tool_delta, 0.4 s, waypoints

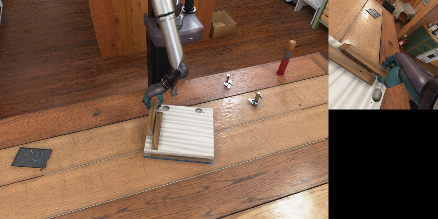R -39 1003 937, -1 100 -3, -100 -1 1, 22, tips 15 30 124, 21 68 125, 4 67 125, -13 65 121, -27 65 109. Base. Camera 1087, 1 74 68, 100 -1 0

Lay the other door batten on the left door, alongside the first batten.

R501501513500501501485t501518495i500489497m500494498r500498499l500500500 B500500500
